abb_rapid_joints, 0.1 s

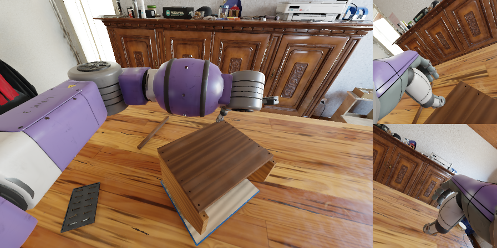R joints 30 60 13 121 50 -52 26, 539 -349 303, 51 12 -85, 85 0 52, 58, tips 15 10 125, 24 84 125, 7 83 126, -10 40 66. L joints 115 27 -90 103 36 -106 102, 593 109 271, 25 16 -96, -80 -52 -29, 43, tips 15 -18 125, 23 -75 125, 6 -76 125, -10 -40 66. Torso joints 429. Base. Head 23 39. Camera 166 36 562, 71 31 -63, 40 -92 0
T_ROB_R: MoveAbsJ [29.6,60.5,12.7,120.8,50.0,-52.3,25.9], vmax, fine, tool0;
T_ROB_R: g_MoveTo 58.5;
T_ROB_R: Set_thumb [14.9,10.1,124.6];
T_ROB_R: Set_index [23.7,83.7,125.1];
T_ROB_R: Set_middle [6.6,83.4,125.5];
T_ROB_R: Set_ring [-9.8,39.9,66.0];
T_ROB_L: MoveAbsJ [114.9,26.8,-89.6,103.0,36.4,-105.9,101.7], vmax, fine, tool0;
T_ROB_L: g_MoveTo 43.2;
T_ROB_L: Set_thumb [14.9,-17.5,124.7];
T_ROB_L: Set_index [23.3,-75.3,125.2];
T_ROB_L: Set_middle [6.1,-76.1,125.3];
T_ROB_L: Set_ring [-9.8,-40.4,66.0];
Set_torso [429.2];
Set_base [0.0,0.0,0.0];
Set_head [23.5,39.2];

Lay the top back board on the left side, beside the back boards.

T_ROB_R: MoveAbsJ [29.4,60.5,12.9,120.9,50.0,-52.3,25.9], vmax, fine, tool0;
T_ROB_R: g_MoveTo 58.8;
T_ROB_R: Set_thumb [14.9,9.4,124.1];
T_ROB_R: Set_index [23.7,83.5,125.1];
T_ROB_R: Set_middle [6.6,83.5,125.1];
T_ROB_R: Set_ring [-9.9,39.9,66.1];
T_ROB_L: MoveAbsJ [115.0,26.7,-89.6,103.1,36.4,-105.9,101.8], vmax, fine, tool0;
T_ROB_L: g_MoveTo 42.8;
T_ROB_L: Set_thumb [14.9,-17.8,124.7];
T_ROB_L: Set_middle [6.1,-76.5,125.2];
T_ROB_L: Set_ring [-9.8,-40.4,66.1];
Set_base [7.3,27.1,-1.7];
Set_head [23.5,39.0];
